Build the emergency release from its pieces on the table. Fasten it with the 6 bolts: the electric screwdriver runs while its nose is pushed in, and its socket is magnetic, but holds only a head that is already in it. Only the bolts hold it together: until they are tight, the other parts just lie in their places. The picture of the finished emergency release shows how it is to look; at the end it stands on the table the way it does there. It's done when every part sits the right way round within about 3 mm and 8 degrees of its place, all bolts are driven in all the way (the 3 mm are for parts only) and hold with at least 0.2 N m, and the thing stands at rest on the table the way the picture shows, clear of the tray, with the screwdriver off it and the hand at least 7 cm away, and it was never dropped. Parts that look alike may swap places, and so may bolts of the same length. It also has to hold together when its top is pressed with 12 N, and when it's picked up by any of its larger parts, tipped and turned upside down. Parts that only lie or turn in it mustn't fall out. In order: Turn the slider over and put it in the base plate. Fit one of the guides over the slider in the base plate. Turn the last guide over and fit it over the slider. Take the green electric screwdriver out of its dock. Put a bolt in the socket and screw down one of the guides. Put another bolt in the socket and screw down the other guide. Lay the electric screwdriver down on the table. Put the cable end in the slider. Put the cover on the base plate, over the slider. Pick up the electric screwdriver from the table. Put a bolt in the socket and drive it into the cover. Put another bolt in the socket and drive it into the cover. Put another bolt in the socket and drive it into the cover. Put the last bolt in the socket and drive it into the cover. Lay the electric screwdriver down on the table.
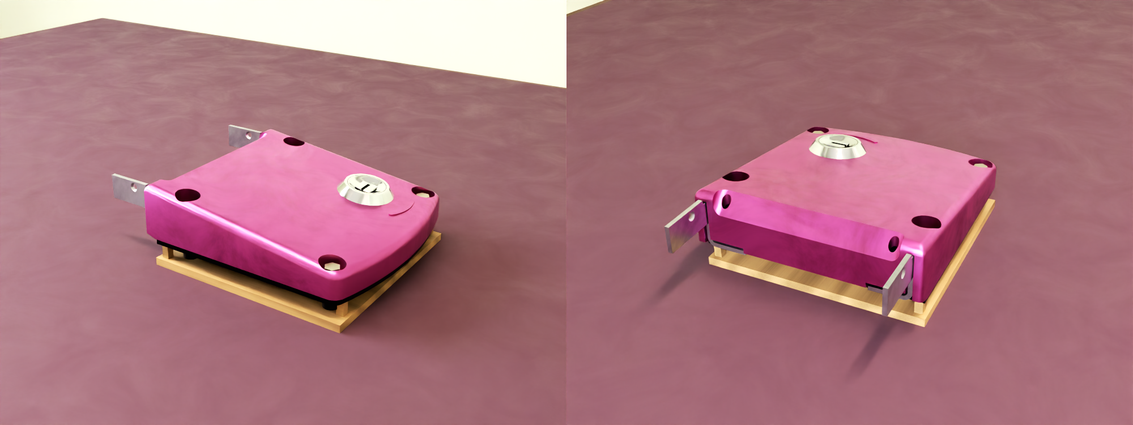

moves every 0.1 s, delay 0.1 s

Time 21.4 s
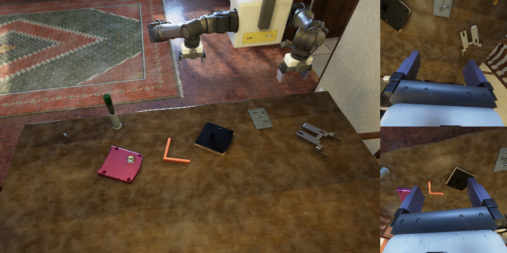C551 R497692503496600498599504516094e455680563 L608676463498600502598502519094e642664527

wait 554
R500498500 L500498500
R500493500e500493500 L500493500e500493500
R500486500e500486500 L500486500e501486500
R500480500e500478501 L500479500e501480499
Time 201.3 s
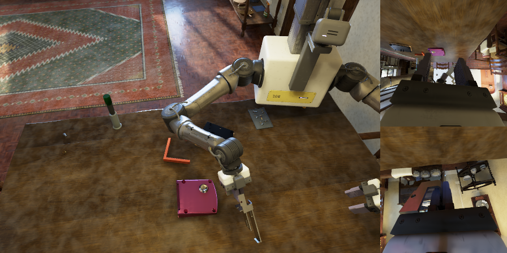C551 R531712342517582446593505537003e478700433 L638718339438578508481495402052e725701396

R446502509496493519500
R445502512497492519500
R446502515499492520500
R448505517500491520500
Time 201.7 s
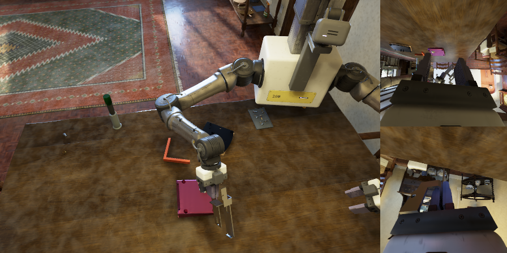C551 R509713346500582443583532546003e471696445 L638718339438578508481495402052e725701396

R448506518500491520500
R447506519500491520500e487489533
R447505519501491520500
R446505521502490521500
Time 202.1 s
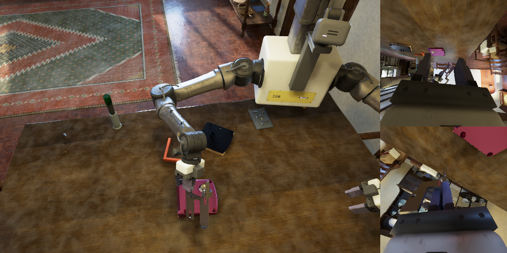C551 R487715354483581444563553556003e466693458 L638718339438578508481495402052e725701396

R448506523504489521500
R450506525505489520500
R452505525506488520500
R454505525507489519500
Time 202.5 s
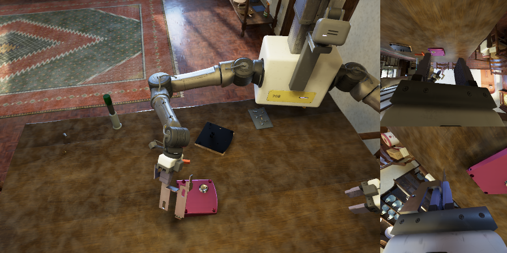C551 R469718362470578445539563567003e463690468 L638718339438578508481495402052e725701396

R456505524507489519500
R456504524507489519500
R456505524508488520500
R456506525509488520500
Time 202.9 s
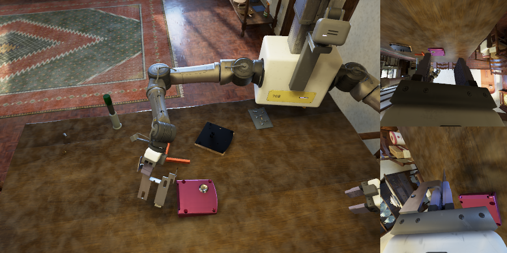C551 R450720373457574447509561579003e462687480 L638718339438578508481495402052e725701396

R456507526510487519500
R458506526511487518500
R459507526512488519500
R461507526513488519500
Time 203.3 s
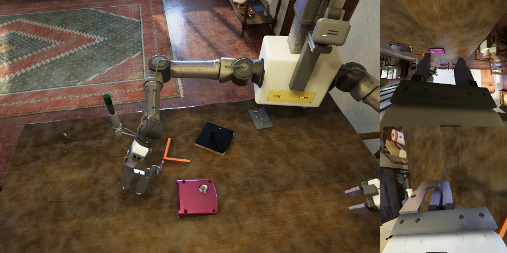C551 R432724383447568449478546586003e462683489 L638718339438578508481495402052e725701396

R462507526513488518500
R463507525513488518500e502496514
R464508523513488518500
R468508522514488517500
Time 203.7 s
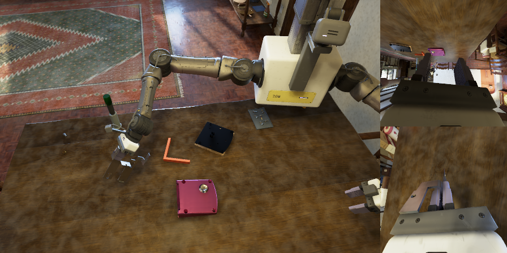C551 R417728394438562452453520586003e463680496 L638718339438578508481495402052e725702396

R470507522515488516500
R472508520516488516500
R472507520517489516500
R473507520517489516500
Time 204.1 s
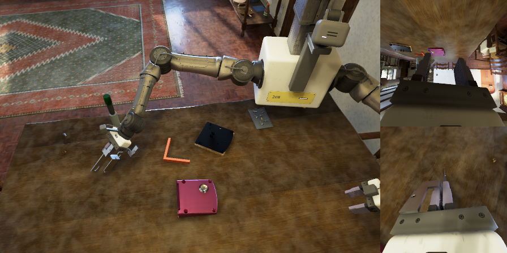C551 R404732404432556453437488577003e463678499 L638718339438578508481495402052e725702395

R473506520516489516500
R474506519516489516500
R475506517517489516500
R476506516518489515500
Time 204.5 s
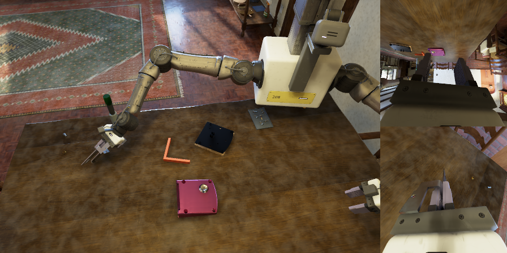C551 R392736413427551455433456559003e464677499 L638718339438578508481495402052e725702396

R477507515519489515500
R480507514519490515500
R481507512519490515500
R482506513519490515500
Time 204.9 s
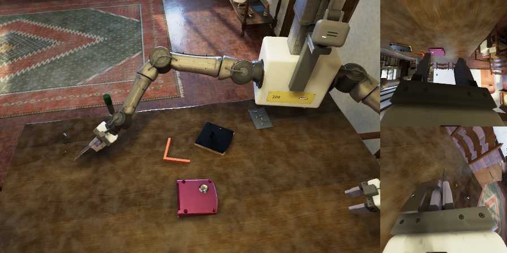C551 R382740420423547456438429533003e463678497 L638718339438578508481495402052e725702396

R482506513519490514500
R482506512519491514500
R481507510518491514500
R482510506514493511500
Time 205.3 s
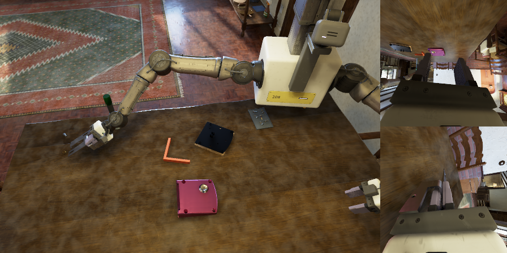C551 R373743426420542457454411499003e463682494 L638718339438578508481495402052e725702396

R483515502510495507500
R484520497505498504500
R485522494
R487519492e501524474
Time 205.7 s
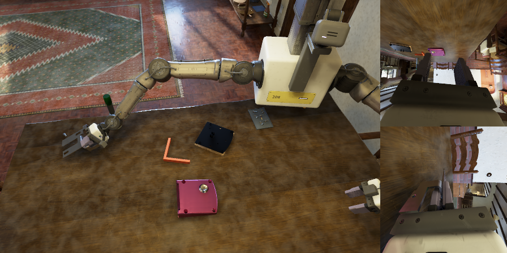C551 R366749427420541457462409485003e462688489 L638718339438578508481495402052e725702395

R488514493
R492509496
R497506498
hold
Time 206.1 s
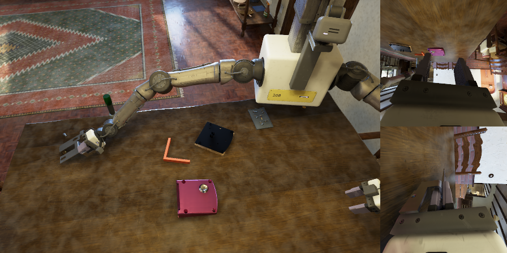C551 R362756424420541457462409485003e463697480 L638718339438578508481495402052e725701396

R498498500501500501500
hold
hold
R500499500500500501500
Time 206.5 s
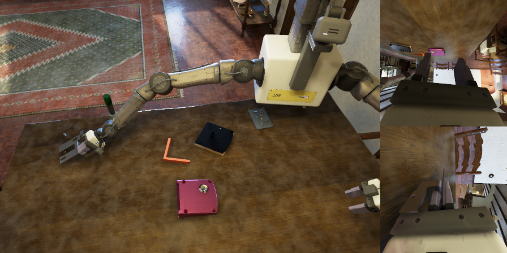C551 R361756424419541457462409484003e463698480 L638718339438578508481495402052e725701396

R500499500
hold
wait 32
R499500500
R499502500
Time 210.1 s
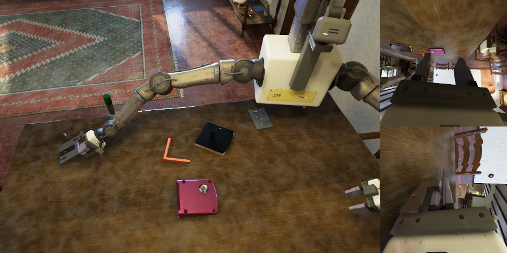C551 R362756424419540457463409484003e463698480 L638718339438578508481495402052e725701396

R499505500
R499507499500500501500
R499508499
R498507500
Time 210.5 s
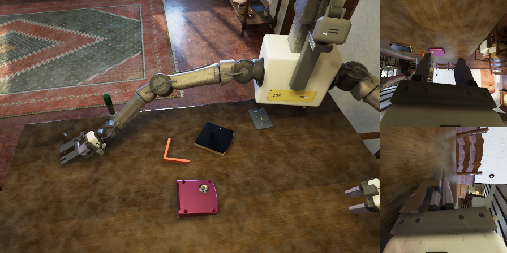C551 R361759424419540457463408485003e464701478 L638718339438578508481495402052e725701396

R498506501
R499503501
hold
R502499500
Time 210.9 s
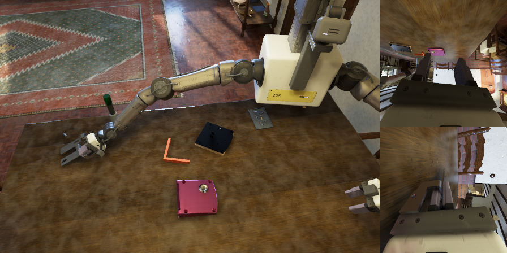C551 R361761424419540457463408485003e464704477 L638718339438578508481495402052e725701396

R505499500
R510499501500501501500
R516499503500502501500
R523499504500503501500
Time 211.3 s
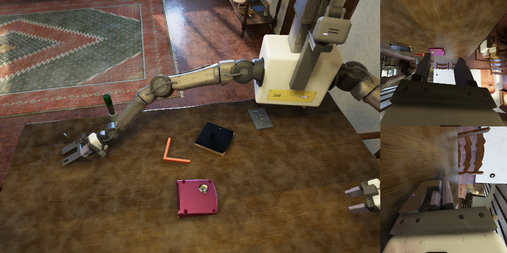C551 R364761424418540458463408485003e463698481 L638718339438578508481495402052e725701396

R527498505500504500500
R529499505500505500500
R528499504500504500500
R529500503500504501500
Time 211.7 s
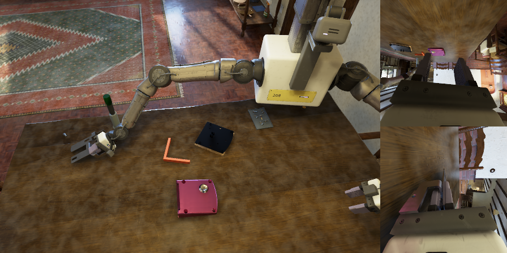C551 R374761427416540462462408488003e462691486 L638718339438578508481495402052e725701396

R529499502501504501500
R530499502501504501500
R530499501500504500500
R530500500500504500500
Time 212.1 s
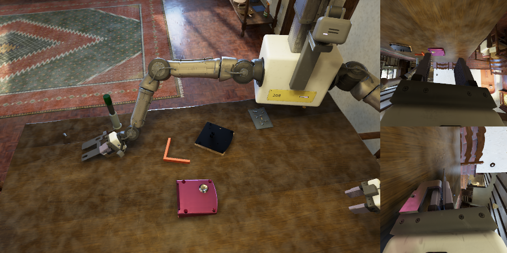C551 R389761428414540469462408490003e462684491 L638718339438578508481495402052e725701396

R529500500500504501500
R529499500500504501500
R529499499499504501500
R530499497500504501500
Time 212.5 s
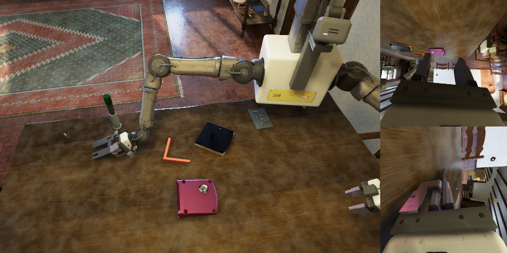C551 R400762429412540474461408492003e462682492 L638718339438578508481495402052e725701396

R531499497500504501500
R531499497500504500500
R531499497500505500500
R531498496500504501500
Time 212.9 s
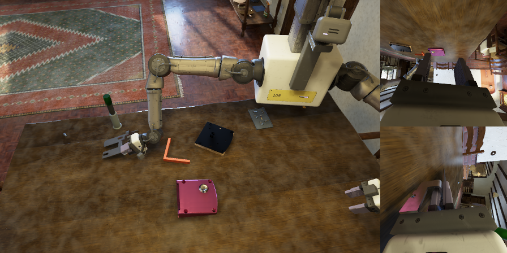C551 R413762428411540479460408495003e462681492 L638718339438578508481495402052e725701396

R531498495500504501500
R530499495500504501500
R529499495499504501500
R530499494499504501500
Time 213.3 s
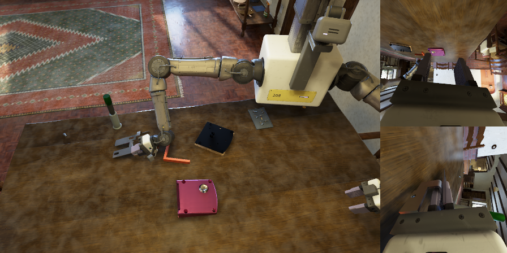C551 R426761427409540485460408497003e462684491 L638718339438578508481495402052e725701396

R531499494500504500500
R529499494500504500500
R526499494500504501500
R520498495500504501500
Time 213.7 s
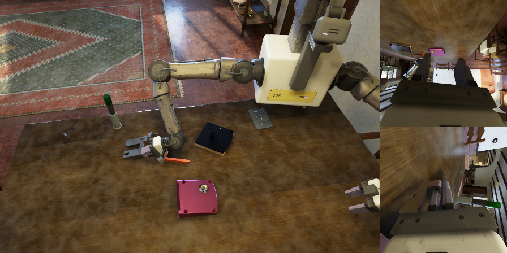C551 R438761425409540491460408501003e462688488 L638718339438578508481495402052e725701396

R512498497
R504492499
R500483499
R499472499
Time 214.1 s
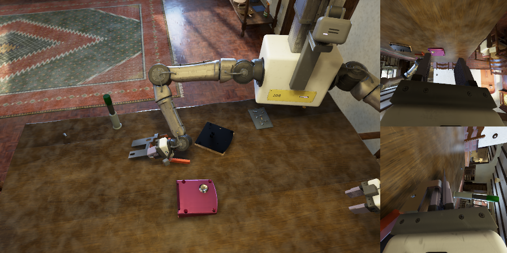C551 R444760424408539494460408503003e462691486 L638718339438578508481495402052e725701396

R499464500
R499462501
R499464500
R500473500
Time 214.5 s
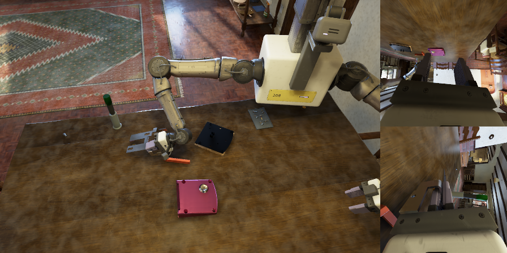C551 R444747424408540494460408503003e462683490 L638718339438578508481495402052e725701396

R500483500e501496507
R500492501
hold
R499498500
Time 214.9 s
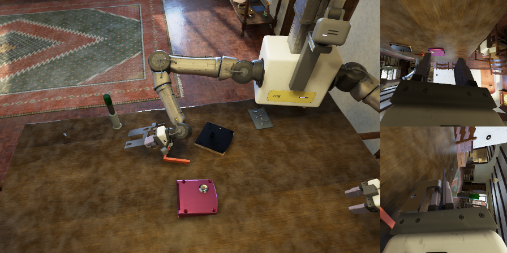C551 R444739424408539494460408503003e463680493 L638718339438578508481495402052e725701396

hold
hold
hold
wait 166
R500501500 L500502500
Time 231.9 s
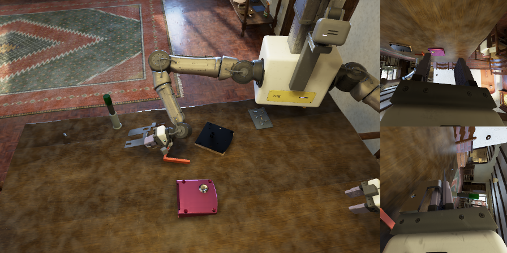C551 R444739424408539494460408503003e463680493 L638718339438578508481495402052e725701396

R500507500e500509499 L500508500e500508500
R500516500e500518500 L500517500e500517500
R500523500e500525500 L499524500e500524500
R500525500e500527500 L499525500e500527500
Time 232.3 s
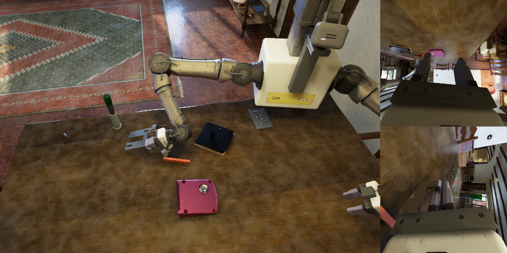C551 R444744424408539494460408503003e462683493 L638723339438578508481495402052e725705396

R500524500e500526500 L500524500e500526500
R500519500e500521500 L500520500
R500511500 L500512500
hold
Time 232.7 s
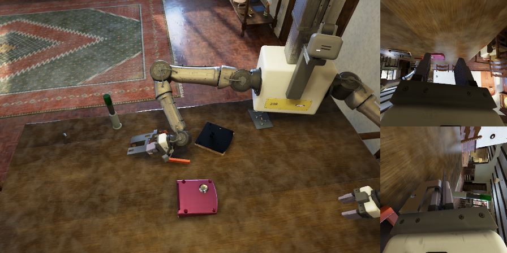C551 R444753424408539494460408503003e462694493 L638733339438578508481495402052e725715396

R499500500
hold
hold
hold
hold
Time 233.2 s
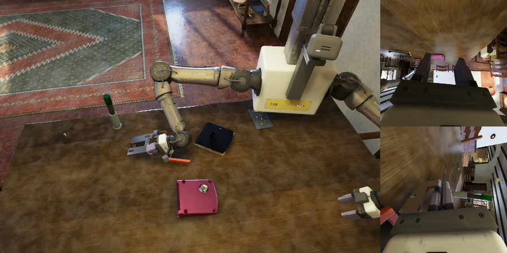C551 R444754424408539494460408503003e462694493 L638733339438578508481495402052e725716396

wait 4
R499499500
R497499499
R492500498
R482501497500500501500
R470501496499499501500
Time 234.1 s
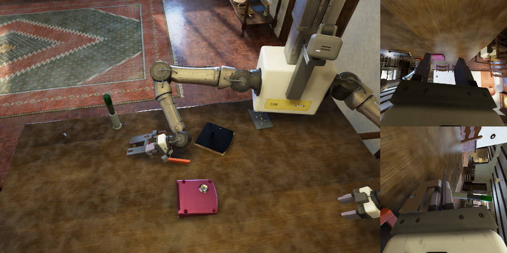C551 R443754423408539494460408503003e462694493 L638733339438578508481495402052e725716396

R460500495498499501500
R455499496498499501500
R452497498498498502500
R452495501499498502500
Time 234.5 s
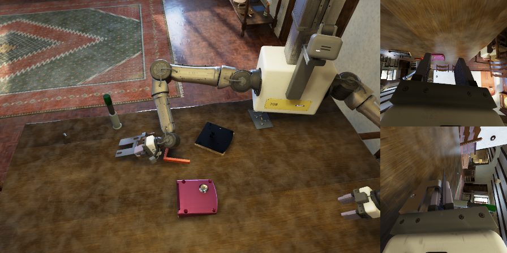C551 R425754421408538491461408505003e463692495 L638733339438578508481495402052e725716396

R450494505499498502500
R450493507500498502500
R453493509500498503500
R455493510500498503500
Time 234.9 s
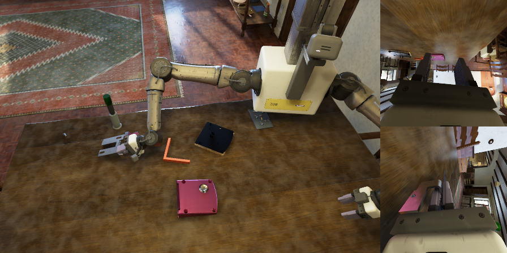C551 R404752423408536487463407505003e463690496 L638733339438578508481495402052e725716396

R455494514500497503500
R455493517501497503500
R455493521502497503500e500501504
R457494523502498502500
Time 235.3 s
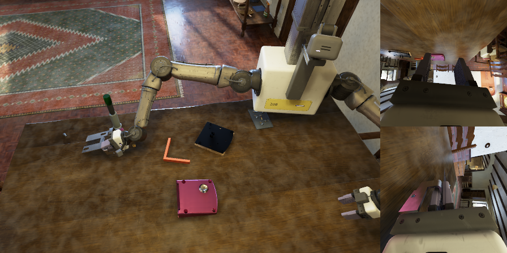C551 R385750429407533483466406503003e463690497 L638733339438578508481495402052e725716396

R459495524502498502500
R460496526503497503500
R460495529503497503500
R463498528503498502500 L499500500
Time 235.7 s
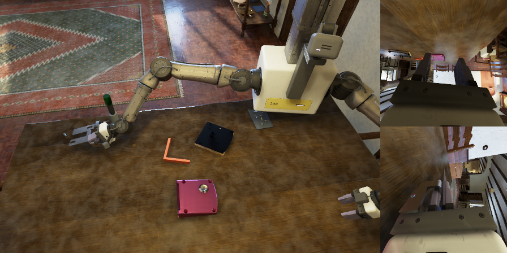C551 R370749438407531481468405500003e463690497 L638733339438578508481495402052e725715396

R470504520503499501500
R476511509
R479518501501500501500
R481520497
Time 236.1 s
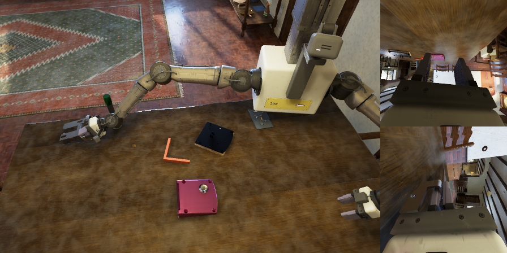C551 R356752446407531479469405496003e462699490 L638733339438578508481495402052e725715396

R485518497
R490512498
R494507499
R496502499
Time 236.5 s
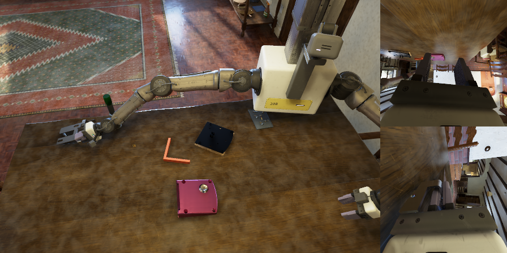C551 R351758445407531479469405496003e462707484 L638733339438578508481495402052e725715396

hold
hold
R500499500
hold
hold
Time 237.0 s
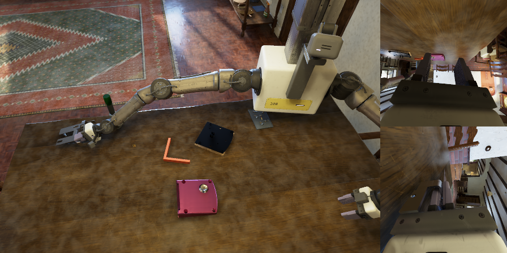C551 R350759445407531479469405496003e463709482 L638733339438578508481495402052e725715396

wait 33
R499500500
R499502500
R499505500
R499508501
R499509501
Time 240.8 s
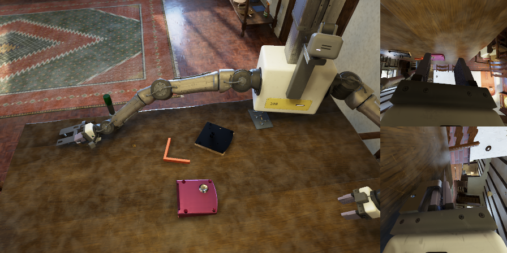C551 R350761445407531479469405496003e463711481 L638733339438578508481495402052e725715396

R500507500
R499503500
R500501500
R500500500500500501500
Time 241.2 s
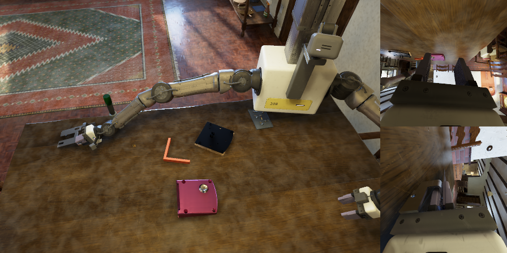C551 R350763445407531479469405496003e463713480 L638733339438578508481495402052e725715396

R504499500500501501500
R509499498500502501500
R516499497501503501500
R523498496501504501500
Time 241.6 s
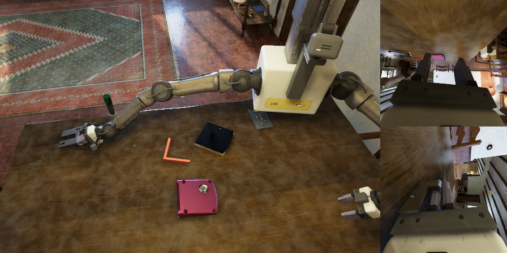C551 R352764445407530481470405497003e463710482 L638733339438578508481495402052e725715396

R528499496500505500500
R531499495500506500500
R531499493500506501500
R530499492500506501500
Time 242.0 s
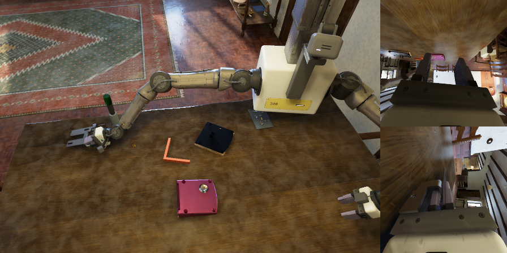C551 R365764443405530489470405499003e462700489 L638733339438578508481495402052e725715396

R530499492500506500500
R530498492501506500500
R530498491501505501500
R528499489500505501500
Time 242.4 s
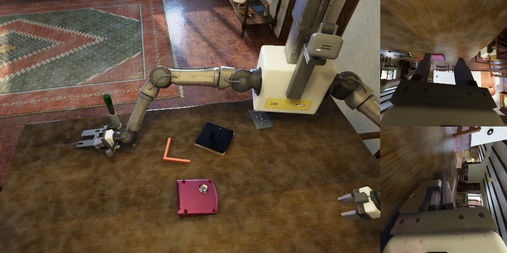C551 R376763441405530497470405502003e462697491 L638733339438578508481495402052e725715396

R527500489500506501500
R527500488500506500500
R528500487500506500500
R529500486500506501500
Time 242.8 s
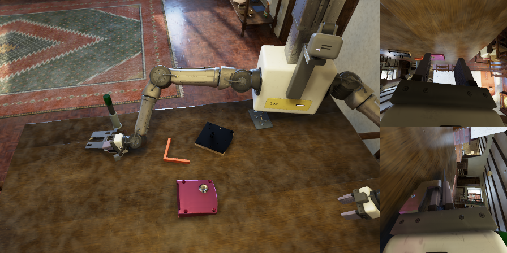C551 R390763436405530506470405505003e462698490 L638733339438578508481495402052e725715396

R529500485500506501500
R528500484500506501500
R526499484501506501500
R526500483501505500500
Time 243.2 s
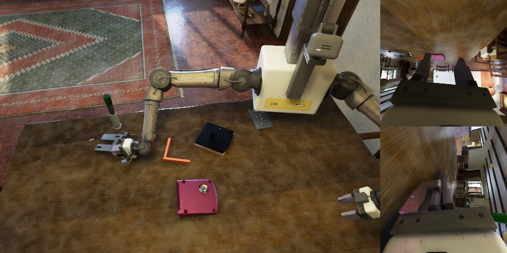C551 R401764431405530513471405507003e462700488 L638733339438578508481495402052e725715396

R521499486500504500500
R513498491500503501500
R505492496500502501500
R501484499
